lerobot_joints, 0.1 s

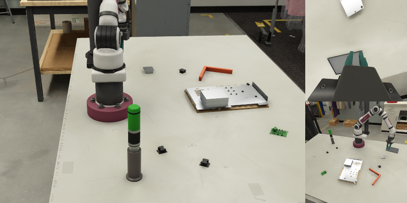R joints -82 41 102 -9 45 94, 50 403 809, -4 -3 -100, -46 -89 4, 18. Camera 1 -1324 1496, 11 88 -47, 99 -11 2
{"j1.pos": -81.6, "j2.pos": 41.1, "j3.pos": 101.6, "j4.pos": -8.6, "j5.pos": 45.5, "j6.pos": 94.2, "grip.pos": 23}

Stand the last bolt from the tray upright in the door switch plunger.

{"j1.pos": -86.5, "j2.pos": 44.6, "j3.pos": 96.3, "j4.pos": -11.4, "j5.pos": 45.8, "j6.pos": 101.1, "grip.pos": 23}
